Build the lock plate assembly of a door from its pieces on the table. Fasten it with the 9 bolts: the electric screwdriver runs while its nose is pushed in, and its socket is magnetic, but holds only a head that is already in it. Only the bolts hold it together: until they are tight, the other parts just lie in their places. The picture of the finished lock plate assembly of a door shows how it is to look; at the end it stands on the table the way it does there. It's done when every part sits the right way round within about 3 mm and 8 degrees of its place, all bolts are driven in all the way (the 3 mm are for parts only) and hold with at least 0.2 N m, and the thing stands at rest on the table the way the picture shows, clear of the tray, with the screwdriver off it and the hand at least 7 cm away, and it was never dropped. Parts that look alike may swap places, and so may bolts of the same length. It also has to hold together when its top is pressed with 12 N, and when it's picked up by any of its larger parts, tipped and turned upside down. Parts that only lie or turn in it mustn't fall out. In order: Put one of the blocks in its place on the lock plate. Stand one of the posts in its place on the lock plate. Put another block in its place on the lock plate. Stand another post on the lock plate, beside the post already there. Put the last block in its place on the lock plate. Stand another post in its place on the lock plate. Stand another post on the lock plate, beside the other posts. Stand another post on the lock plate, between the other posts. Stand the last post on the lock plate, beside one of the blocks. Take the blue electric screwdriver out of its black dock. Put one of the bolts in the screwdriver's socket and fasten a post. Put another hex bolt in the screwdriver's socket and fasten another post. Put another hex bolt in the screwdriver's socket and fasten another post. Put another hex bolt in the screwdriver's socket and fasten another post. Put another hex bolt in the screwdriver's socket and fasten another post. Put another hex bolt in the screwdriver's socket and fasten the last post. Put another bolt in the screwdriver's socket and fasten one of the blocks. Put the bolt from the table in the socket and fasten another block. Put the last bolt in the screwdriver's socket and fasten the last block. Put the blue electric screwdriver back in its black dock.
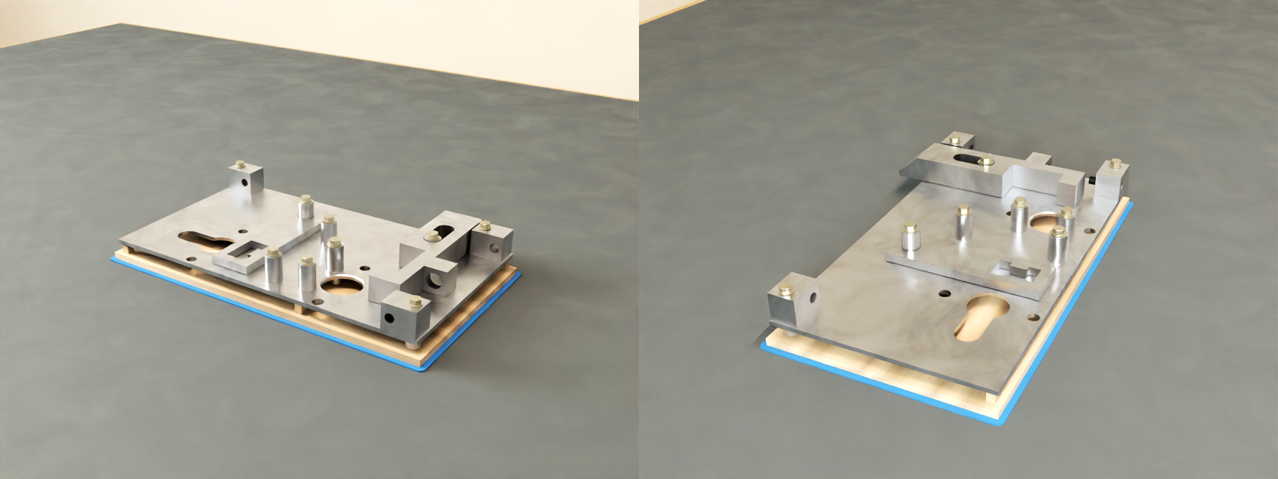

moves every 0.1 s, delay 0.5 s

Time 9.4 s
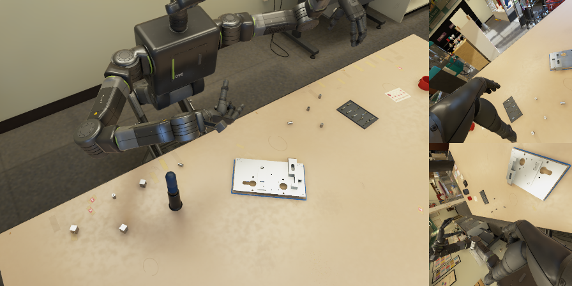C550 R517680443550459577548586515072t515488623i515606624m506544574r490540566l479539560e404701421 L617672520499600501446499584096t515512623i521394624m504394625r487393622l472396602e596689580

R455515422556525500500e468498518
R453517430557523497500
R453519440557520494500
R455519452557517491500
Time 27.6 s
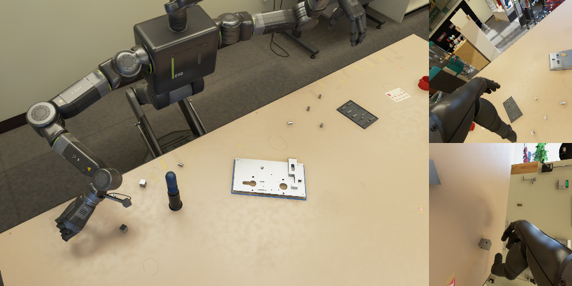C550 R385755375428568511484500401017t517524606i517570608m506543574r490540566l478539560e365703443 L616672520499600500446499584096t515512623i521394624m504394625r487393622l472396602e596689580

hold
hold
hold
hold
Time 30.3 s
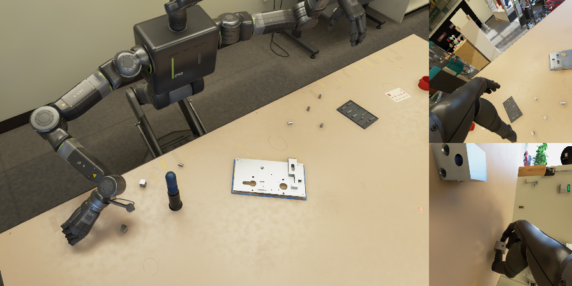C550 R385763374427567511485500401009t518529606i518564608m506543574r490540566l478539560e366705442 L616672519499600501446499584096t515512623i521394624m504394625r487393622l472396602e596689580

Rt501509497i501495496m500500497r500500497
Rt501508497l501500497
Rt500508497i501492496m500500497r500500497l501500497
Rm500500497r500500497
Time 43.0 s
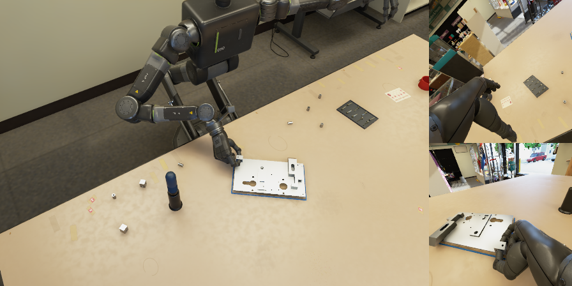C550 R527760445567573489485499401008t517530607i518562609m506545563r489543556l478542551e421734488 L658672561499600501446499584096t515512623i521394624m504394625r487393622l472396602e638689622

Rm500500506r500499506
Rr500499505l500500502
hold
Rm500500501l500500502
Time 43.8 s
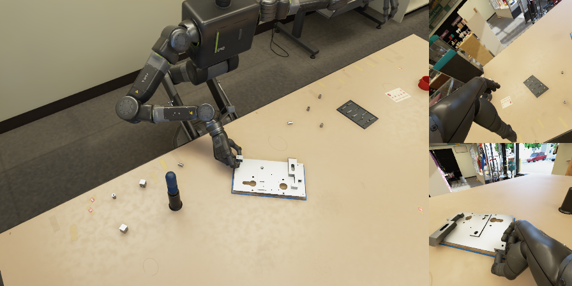C550 R528760445567573489485499401016t517525606i517569608m506544574r490540565l478539557e421734488 L658672561499600501446499584096t515512623i521394624m504394625r487393622l472396602e638689622

Rl500500501
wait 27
Rt500501500i500499500
R499493500t500502499i500498499
R499485501t501507498i501493497m500500498r500500498l500500498
R499482500500498503500t501512496i502488495m500500497r500500497
R498485500501494508500t501512496i502489495m500500497l501500497
R496489498501491512500t500496502i499505503m500500502r500500502l500500501
R494492498501489514500m500500502r500500502
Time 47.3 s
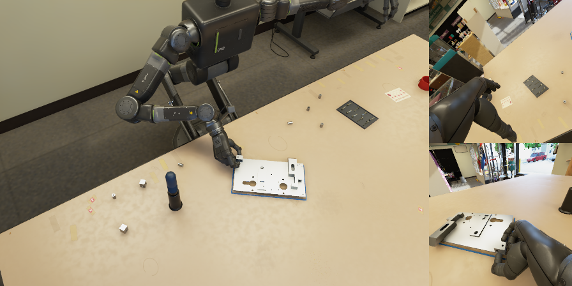C550 R528760445567573489485499401016t517525606i517568608m506544574r490540566l479539559e421734488 L658672561499600501446499584096t515512623i521394624m504394625r487393622l472396602e638689622

R493494497501489514500m500500502r500500502l500500502
R492494497500489514500m500500501r500500501
R491495497499488515500l501500501e502484490
R490496497498488515500m500500501
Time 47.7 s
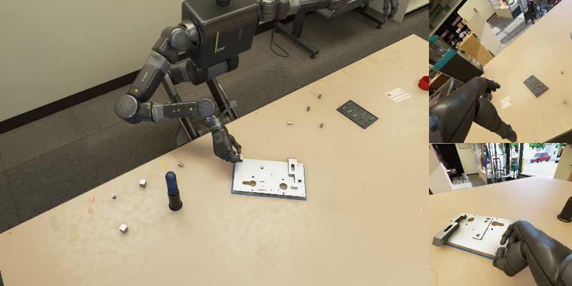C550 R527753445562578493490499400000t518537602i519557603m506543571r490540563l479539557e422731485 L658672561499600501446499584096t515512623i521394624m504394625r487393622l472396602e638689622

R489497497498489515500
R488497497498489515500
R487497496497489514500
R487498496496488514500
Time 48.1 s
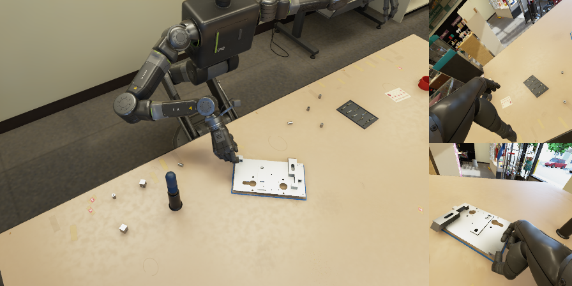C550 R524752444545589502507499400012t518528606i517567608m506543573r490540566l479539559e422725480 L658672561499600501446499584096t515512623i521394624m504394625r487393622l472396602e638689622

R486498496495488514500
R486497496495489514500
R484498496494489514500
R483499496494489514500
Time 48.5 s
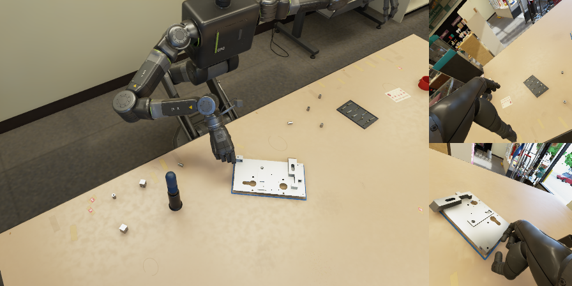C550 R519751443524597505524499403013t518527606i517567608m506543574r490540566l479539560e423720477 L658672561499600501446499584096t515512623i521394624m504394625r487393622l472396602e638689622

R482499495493489513500
R481499495493488513500
R480500495492488513500
R480501495491489512500
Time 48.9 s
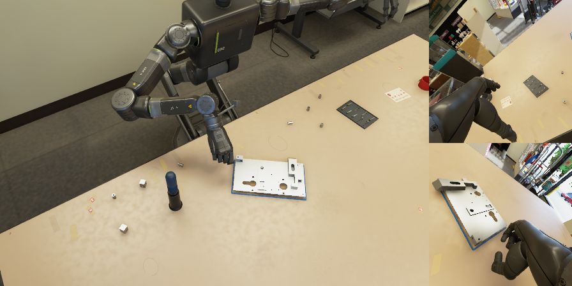C550 R511751440500600499542499409013t518527606i517567608m506543574r490540566l479539560e423716476 L658672561499600501446499584096t515512623i521394624m504394625r487393622l472396602e638689622

R478501495491489512500
R476501495491489512500
R474501494490488511500
R472501493490488510500
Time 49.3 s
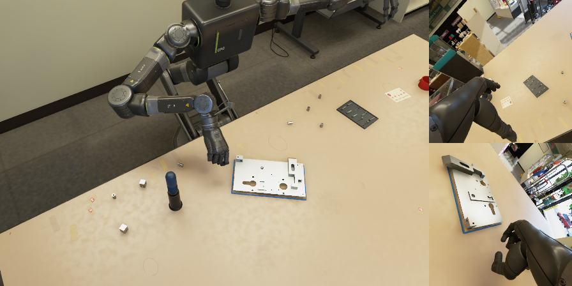C550 R503751438482597487557500418013t518527606i517567608m506543574r490540566l479539560e419712477 L658672561499600501446499584096t515512623i521394624m504394625r487393622l472396602e638689622

R468502492489489510500
R464503491489489510500
R459504489489489509500
R455505488489490508500
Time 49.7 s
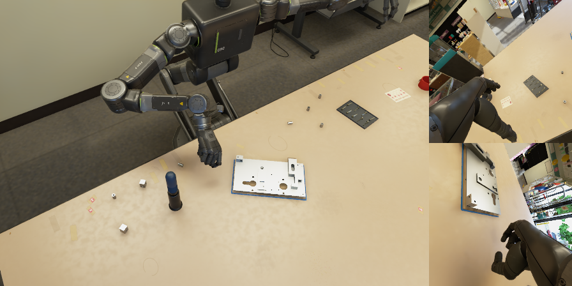C550 R493752435469590470570500428013t518527606i517567608m506543574r490540566l479539560e412708481 L658672561499600501446499584096t515512623i521394624m504394625r487393622l472396602e638689622

R455507488491492506500
R458508488494494504500
R463507489496496502500
R469506491497498501500
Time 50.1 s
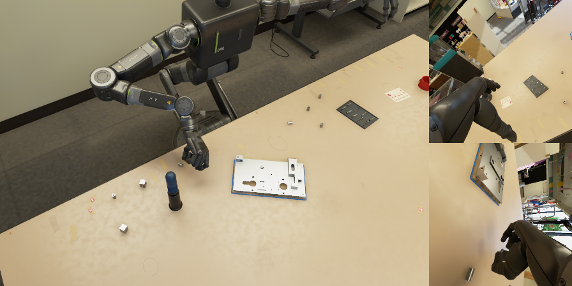C550 R480753431463580453579500439013t518527606i517567608m506543574r490540566l479539560e404701487 L658672561499600501446499584096t515512623i521394624m504394625r487393622l472396602e638689622

R475505493
R480505493500499500500
R487503495
R495500498500500500500
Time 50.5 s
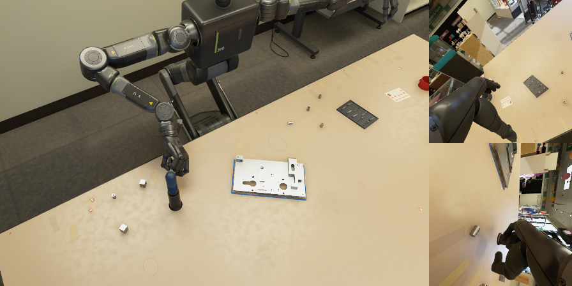C550 R462755425463571440585501448013t518527606i517567608m506543574r490540566l479539560e396687498 L658672561499600500446499584096t515512623i521394624m504394625r487393622l472396602e638689622

hold
hold
hold
hold
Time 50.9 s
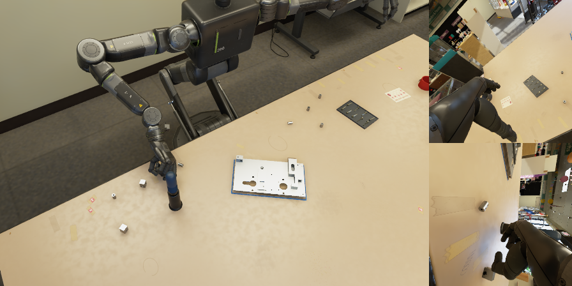C550 R452758422464570438587500450013t518527606i517567608m506543574r490540566l479539560e394681502 L658672561499600501446499584096t515512623i521394624m504394625r487393622l472396602e638689622

hold
hold
hold
hold
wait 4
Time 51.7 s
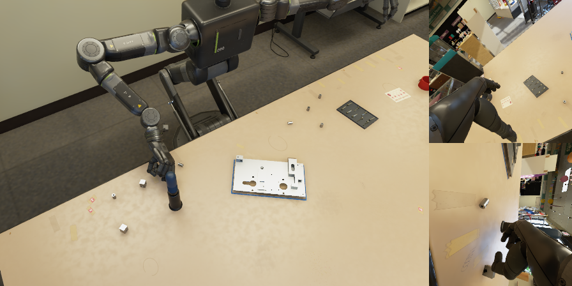C550 R452758422464570438586500450013t518527606i517567608m506543574r490540566l479539560e394681502 L658672561499600501446499584096t515512623i521394624m504394625r487393622l472396602e638689622

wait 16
R503497503503504498500
R507494507506508496500
R510493510508512494500
R510493510510514493500
R510493510510514492500
R509493509510514491500
R508495508509515491500
R507496507508515491500
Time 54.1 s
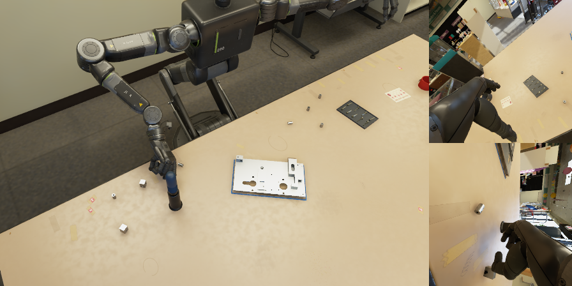C550 R454756424462576447581500441013t518527606i517567608m506543574r490540566l479539560e394682501 L658672561499600501446499584096t515512623i521394624m504394625r487393622l472396602e638689622

R506496507508514490500
R506496508508514489500
R506497507507515489500
R506498506506514489500
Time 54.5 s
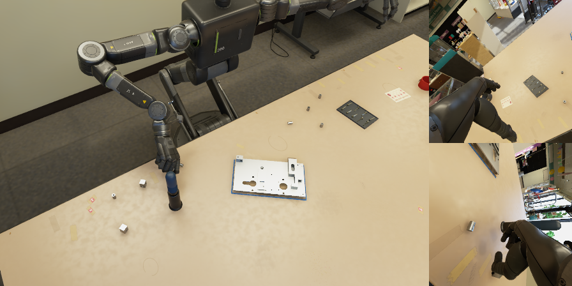C550 R458754429463587467566500425013t518527606i517567608m506543574r490540566l479539560e395684499 L658672561499600501446499584096t515512623i521394624m504394625r487393622l472396602e638689622

R504499506505514488500
R504499506505515488500
R504499507505515488500
R505499506504514487500
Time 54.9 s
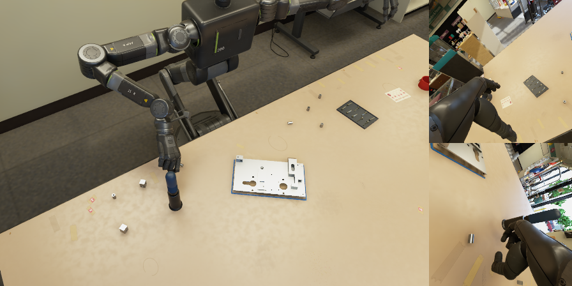C550 R461753432472595484549500413013t518527606i517567608m506543574r490540566l479539560e395686498 L658672561499600501446499584096t515512623i521394624m504394625r487393622l472396602e638689622

R504500506503514487500
R504500506502514487500e497500505
R503500505501515487500
R503500505501515487500
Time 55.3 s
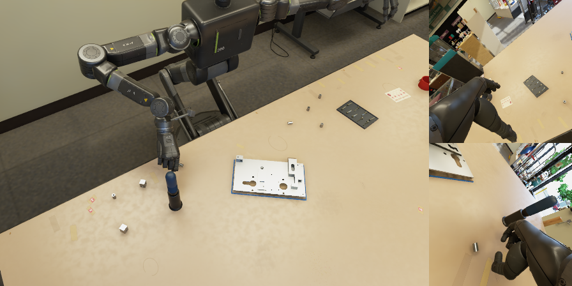C550 R464753435487599496530500404013t518527606i517567608m506543574r490540566l479539560e395685499 L658672561499600501446499584096t515512623i521394624m504394625r487393622l472396602e638689622

R503502506501514487500
R504501505500514487500
R504502504499514487500
R503502504498514487500
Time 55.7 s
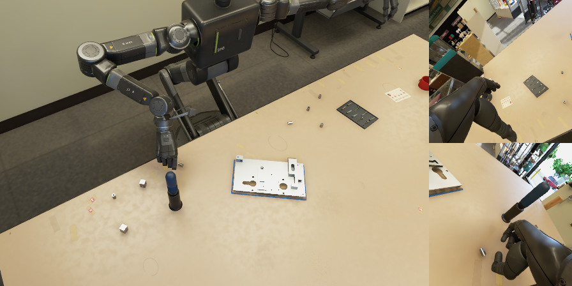C550 R466753438506600500509499400013t518527606i517567608m506543574r490540566l479539560e394684501 L658672561499600500446499584096t515512623i521394624m504394625r487393622l472396602e638689622

R502504504497515487500
R503505504497515488500
R502508503497514489500
R502511503497512490500
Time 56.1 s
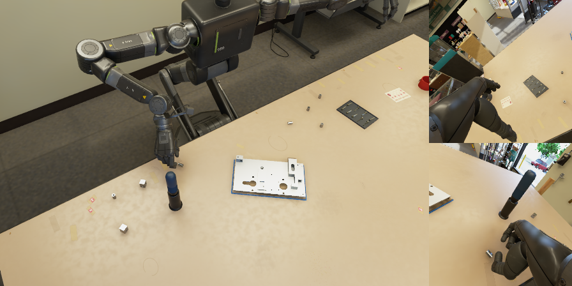C550 R468754439522597498491500400013t518527606i517567608m506543574r490540566l479539560e393683502 L658672561499600501446499584096t515512623i521394624m504394625r487393622l472396602e638689622

R501516502497508493500
R500517501498504496500
R499511500
R499504500
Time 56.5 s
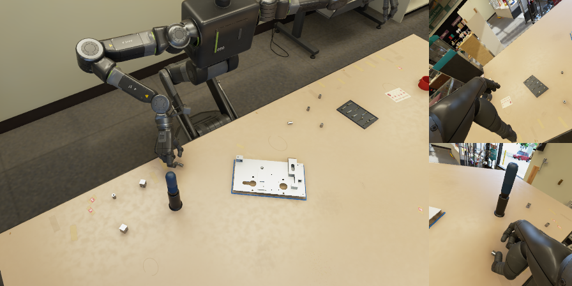C550 R470756441540591486468499405013t518527606i517567608m506543574r490540566l479539560e393683503 L658672561499600500446499584096t515512623i521394624m504394625r487393622l472396602e638689622

hold
hold
hold
hold
